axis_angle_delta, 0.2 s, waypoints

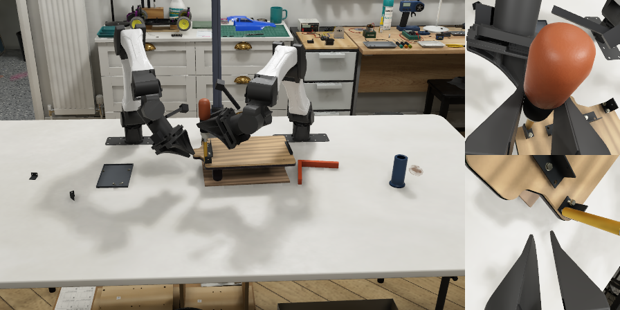R 380 -93 105, 22 56 -80, 34 73 60, 16. L 396 -53 210, -32 -83 -46, -94 35 3, 30. Camera 1876 -40 835, -90 5 -44, 5 100 0

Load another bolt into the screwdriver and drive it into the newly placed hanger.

right position: 0.0 0.0 0.0; rotation: 0.01 0.92 -0.39 0.1
left position: 0.0 0.0 0.2; rotation: 0.43 -0.07 0.90 0.1; gripper: 2.0
